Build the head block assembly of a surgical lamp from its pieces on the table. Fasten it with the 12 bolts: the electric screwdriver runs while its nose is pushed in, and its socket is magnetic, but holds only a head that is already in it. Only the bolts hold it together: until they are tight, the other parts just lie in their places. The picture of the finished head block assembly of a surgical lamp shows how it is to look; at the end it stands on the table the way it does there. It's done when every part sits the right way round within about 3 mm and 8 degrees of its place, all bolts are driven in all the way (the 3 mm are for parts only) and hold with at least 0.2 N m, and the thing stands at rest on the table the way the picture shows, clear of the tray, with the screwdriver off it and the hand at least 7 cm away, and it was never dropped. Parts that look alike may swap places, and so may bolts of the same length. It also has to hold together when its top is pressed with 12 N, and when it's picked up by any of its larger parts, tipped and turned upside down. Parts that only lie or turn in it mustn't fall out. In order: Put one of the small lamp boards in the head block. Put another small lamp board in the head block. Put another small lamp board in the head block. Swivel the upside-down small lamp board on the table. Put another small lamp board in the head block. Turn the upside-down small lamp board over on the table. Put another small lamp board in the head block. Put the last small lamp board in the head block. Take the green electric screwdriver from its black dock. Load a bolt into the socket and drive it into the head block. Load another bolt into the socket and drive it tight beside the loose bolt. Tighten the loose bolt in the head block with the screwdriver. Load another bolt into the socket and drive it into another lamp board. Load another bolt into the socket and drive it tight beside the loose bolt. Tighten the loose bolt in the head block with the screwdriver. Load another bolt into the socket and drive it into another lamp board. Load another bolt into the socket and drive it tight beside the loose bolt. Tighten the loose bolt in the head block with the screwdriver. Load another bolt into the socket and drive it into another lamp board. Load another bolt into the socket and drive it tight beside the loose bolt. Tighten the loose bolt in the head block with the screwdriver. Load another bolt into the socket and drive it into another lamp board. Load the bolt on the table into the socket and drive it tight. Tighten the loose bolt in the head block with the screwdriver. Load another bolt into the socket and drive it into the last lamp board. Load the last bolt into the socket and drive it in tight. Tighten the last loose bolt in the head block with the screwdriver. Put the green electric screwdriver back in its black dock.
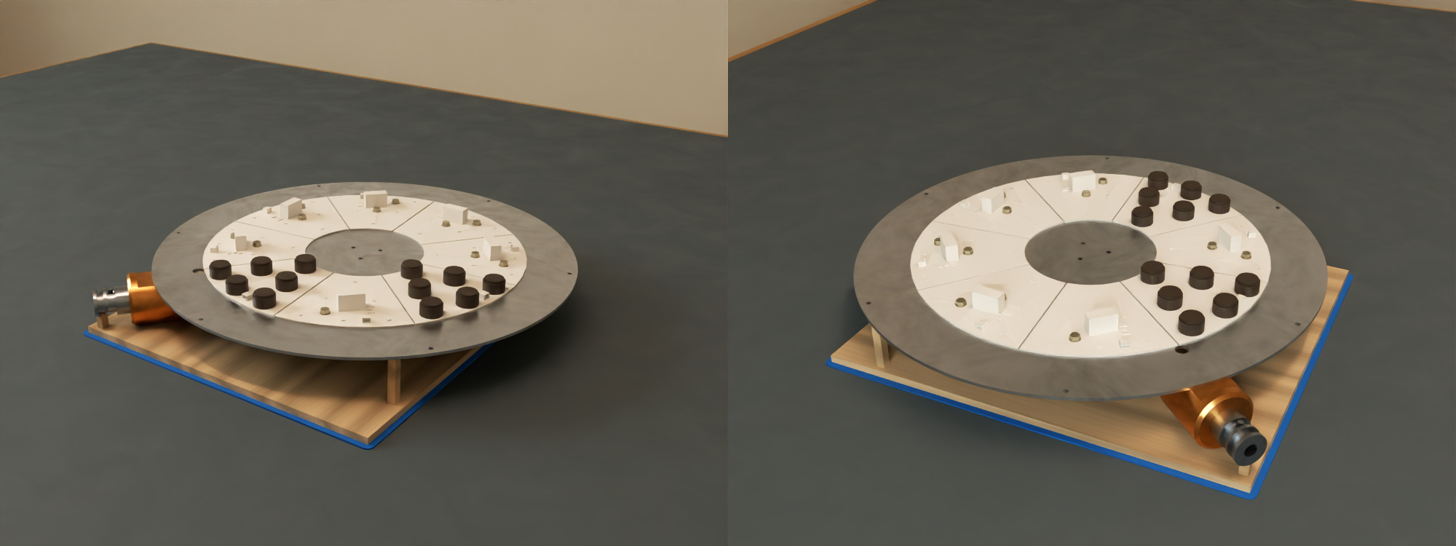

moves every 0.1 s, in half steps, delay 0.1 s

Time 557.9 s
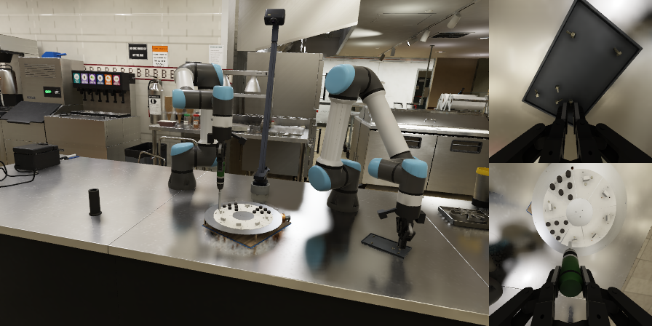C514 R482577530499600499498499400030 L649629488503600500518500598008

R500498502
R498498502
R498500500
hold
hold
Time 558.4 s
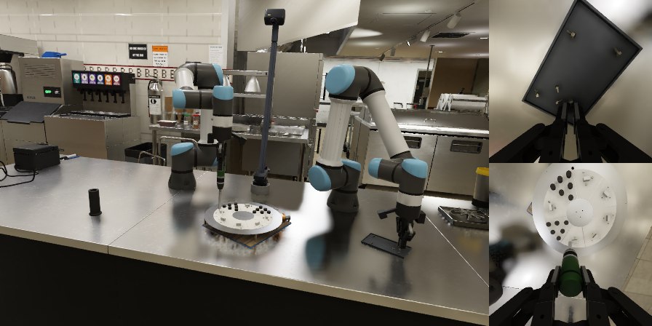C514 R482577530500600499498499400030 L649629488503600500518500598008

hold
hold
hold
hold
hold
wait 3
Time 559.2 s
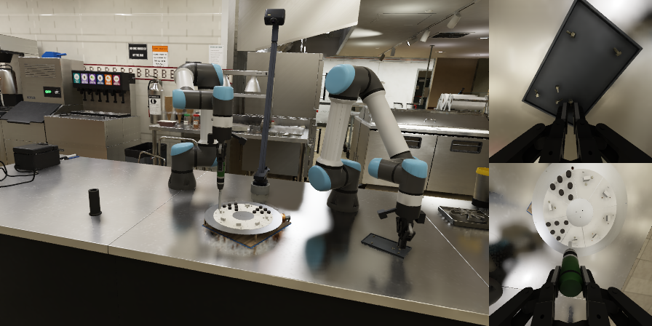C514 R482577530500600499498499400030 L649629488503600500518500598008

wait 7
L500504500500500500495
R500500500
R500502500
R500504500
hold
R498502502
hold
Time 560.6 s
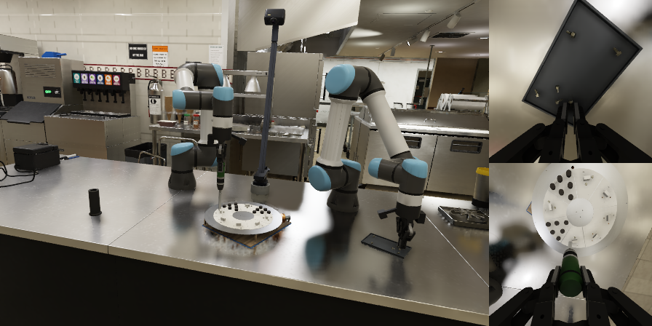C514 R482578530500600499498499400030 L649629488503600500518500598004

R498502500
R501502496
R503502497
R504502501
R503502505
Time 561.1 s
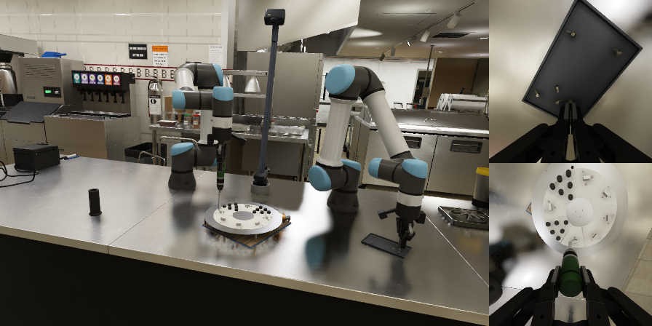C514 R482578530499600499498499400030 L649630488503600500518500598001

R501502506
R498502502
R496500499
R498500498
R500500498
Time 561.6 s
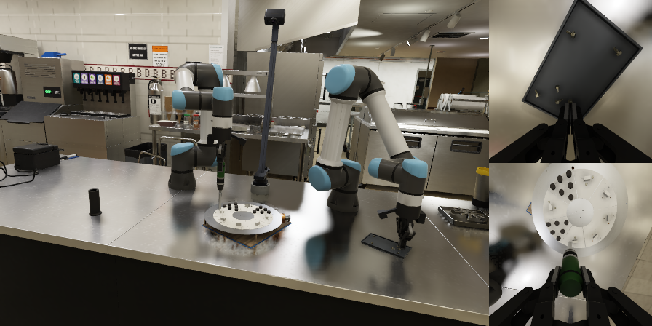C514 R482578530500600498498498400030 L649630488503600500518500598001

hold
hold
hold
hold
hold
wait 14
